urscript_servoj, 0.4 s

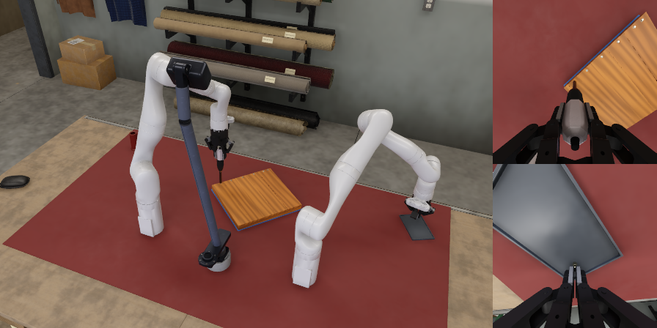R joints -18 55 39 88 -60 45 -107, 552 -696 790, 27 -6 -96, 21 98 0, 2. L joints 39 17 19 109 -6 55 -21, 408 173 959, 0 0 -100, 7 -100 0, 29. Camera -997 -499 2074, 74 29 -60, 37 -93 1
servoj([-0.3227, 0.9623, 0.6844, 1.5368, -1.0546, 0.7910, -1.8758]) # right
rq_move(250) # right
servoj([0.6761, 0.2963, 0.3249, 1.8988, -0.1118, 0.9560, -0.3709]) # left
rq_move(170) # left

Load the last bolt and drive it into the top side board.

servoj([-0.3137, 0.9421, 0.7002, 1.5329, -1.0323, 0.8133, -1.8977]) # right
rq_move(255) # right
servoj([0.6762, 0.3023, 0.3237, 1.9093, -0.1137, 0.9396, -0.3701]) # left
rq_move(211) # left
